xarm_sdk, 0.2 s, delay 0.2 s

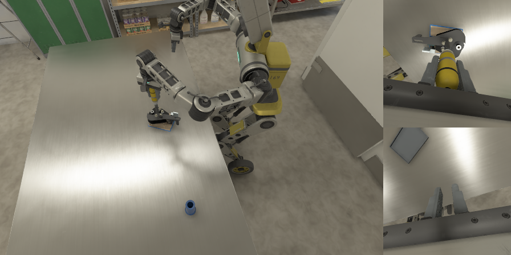R 463 -230 932, 17 2 -98, 13 -99 0, 20. L 518 204 991, 0 -1 -100, 94 -35 0, 32. Base. Camera 321 879 1743, 2 -55 -83, -100 -2 0
right.set_servo_cartesian([462.9, -230.5, 932.2, 179.9, -10.0, 7.7])
right.set_gripper_position(151)
left.set_servo_cartesian([518.0, 203.7, 991.2, 180.0, 0.3, 69.7])
left.set_gripper_position(245)
base.move(0.0, 0.0, 0.0)

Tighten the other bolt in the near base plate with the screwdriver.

right.set_servo_cartesian([462.7, -230.4, 932.1, 180.0, -10.0, 7.7])
left.set_servo_cartesian([529.7, 208.7, 979.3, 179.9, 0.8, 69.7])
left.set_gripper_position(168)
base.move(0.0, 0.1, 0.0)
